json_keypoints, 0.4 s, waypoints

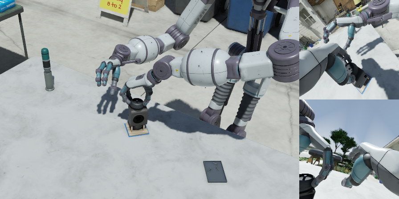R 758 -163 211, 61 58 -54, 59 13 80, 84, tips 21 6 153, 34 110 155, 9 110 154. L 671 -61 160, -4 -6 -100, -59 81 -2, 50, tips 22 -22 152, 34 -92 154, 8 -92 154. Base. Camera 1482 913 1112, -54 -59 -60, -76 64 5
{"right": {"points": [685.0, -232.9, 276.2, 727.0, -169.4, 169.8, 788.3, -156.2, 252.8], "thumb": [21.2, 5.5, 153.3], "index": [33.7, 110.1, 154.6], "middle": [9.2, 110.0, 154.4]}, "left": {"points": [675.8, -54.4, 280.0, 650.6, -32.9, 159.5, 692.2, -89.4, 161.1], "thumb": [21.8, -21.7, 152.3], "index": [34.1, -92.2, 154.4], "middle": [8.2, -92.4, 153.8]}, "base": [0.0, 0.0, 0.000]}

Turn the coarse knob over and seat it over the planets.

{"right": {"points": [685.2, -233.1, 276.5, 727.3, -169.6, 170.2, 788.6, -156.4, 253.3], "thumb": [21.3, 5.3, 153.2], "index": [33.7, 110.3, 154.6], "middle": [9.1, 110.7, 154.4]}, "left": {"points": [673.7, -56.2, 277.3, 656.1, -37.9, 156.8, 687.6, -83.3, 158.0], "thumb": [22.6, -26.5, 151.8], "index": [33.1, -90.9, 154.3], "middle": [8.2, -90.4, 153.8]}, "base": [-0.1, 0.0, 0.000]}
